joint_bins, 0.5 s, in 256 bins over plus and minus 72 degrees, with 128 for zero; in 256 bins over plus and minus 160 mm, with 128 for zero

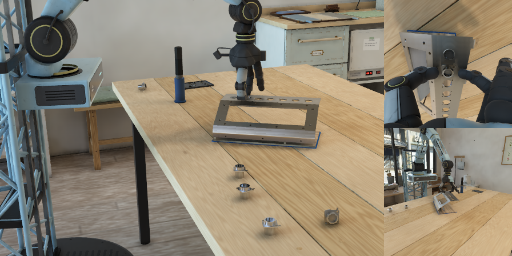R joints 1 31 11 115 -11 35 -53, 644 81 111, 0 0 -100, 34 94 0, 41, tips 0 -32 157, 30 117 164, 0 32 160, -30 116 164. Torso joints 458. Camera 409 -1680 579, 3 95 -31, 100 -4 -3

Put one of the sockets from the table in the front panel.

128 126 129 128 128 130 128 76 128 127 129 128 131 126 128 127 128 128 130 126 128
